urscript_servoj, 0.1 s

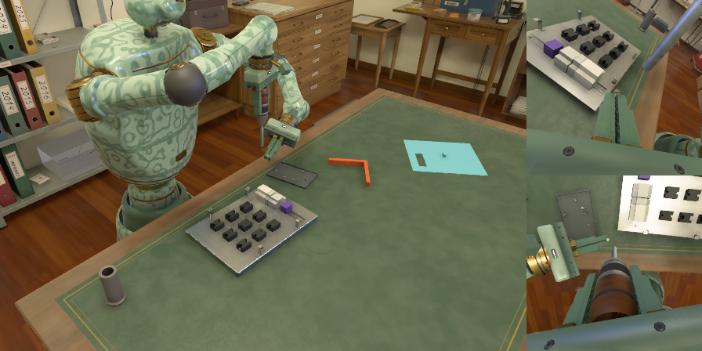R joints 118 4 -84 90 -115 120 47, 438 49 276, 1 0 -100, 0 -100 0, 38. L joints 72 55 -83 109 -59 44 -74, 449 75 102, -5 -91 -40, -97 -5 23, 2. Torso joints 235. Base. Camera 930 -903 775, -38 73 -57, 89 45 -1
servoj([2.0639, 0.0710, -1.4601, 1.5765, -2.0155, 2.0944, 0.8235]) # right
rq_move(168) # right
servoj([1.2609, 0.9524, -1.4473, 1.8994, -1.0286, 0.7712, -1.2931]) # left
rq_move(251) # left
set_torso([0.235])
set_base([0.000, 0.000, 0.0000])

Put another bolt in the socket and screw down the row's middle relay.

servoj([2.0670, 0.0686, -1.4568, 1.5741, -2.0135, 2.0953, 0.8238]) # right
rq_move(191) # right
servoj([1.0731, 0.9211, -1.2936, 1.8516, -0.8851, 0.8339, -1.7031]) # left
rq_move(254) # left
